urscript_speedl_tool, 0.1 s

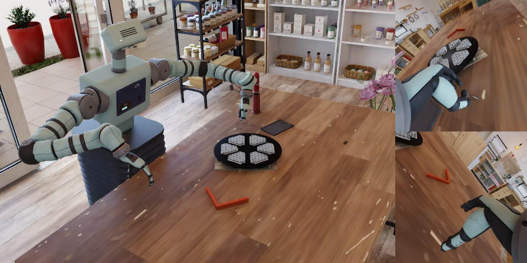R -271 858 1228, 1 100 0, 90 -1 -44, 81, tips 13 -11 103, 18 87 105, 3 89 105. L 152 948 1832, -26 96 1, -7 -3 100, 7, tips 15 -26 91, 15 -53 91, 6 -37 62. Base. Camera 1007, -3 48 88, 100 7 0

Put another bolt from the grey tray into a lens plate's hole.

speedl(in_tool([0.000, 0.000, 0.000, 0.00, 0.00, 0.00]), a=5) # right
rq_move(0) # right
set_thumb([0.000, 0.000, 0.000]) # right
set_index([0.000, 0.000, 0.000]) # right
set_middle([0.000, 0.000, 0.000]) # right
speedl(in_tool([-0.017, -0.004, 0.032, -0.16, -0.01, 0.69]), a=5) # left
rq_move(235) # left
set_thumb([0.000, 0.000, 0.000]) # left
set_index([0.000, 0.000, 0.000]) # left
set_middle([0.000, 0.000, 0.000]) # left
set_base([0.000, 0.000, 0.00])
